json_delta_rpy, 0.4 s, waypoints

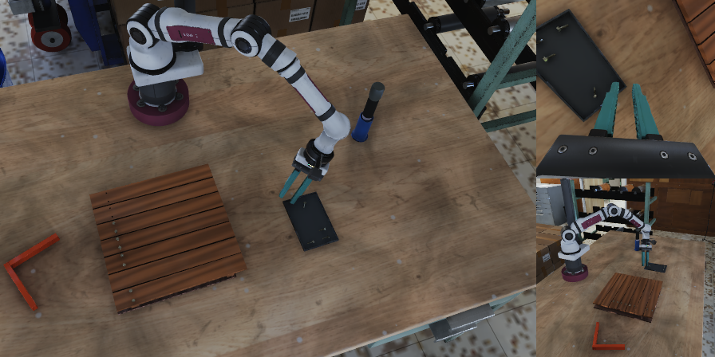R 413 244 35, 13 -43 -89, -63 -73 26, 21. Camera 1003 -117 1210, -47 24 -85, 32 94 8

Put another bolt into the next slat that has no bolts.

{"arm": {"position": {"x": 7.6, "y": 13.9, "z": 8.5}, "rotation": {"roll": -12.2, "pitch": -22.3, "yaw": 8.6}}}
